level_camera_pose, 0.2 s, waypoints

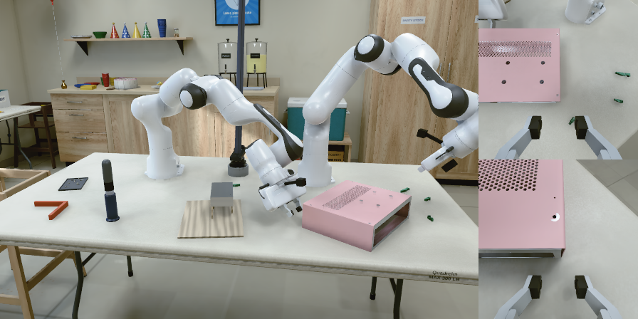R 185 566 1237, 50 73 -46, -68 0 -74, 40. L 621 412 1241, -50 73 46, 68 -1 73, 40. Camera 617, 0 29 96, 100 1 0
R546642559550573454432500426040 L655603560450573546568499573040

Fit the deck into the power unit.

L654606560449572547568500573040
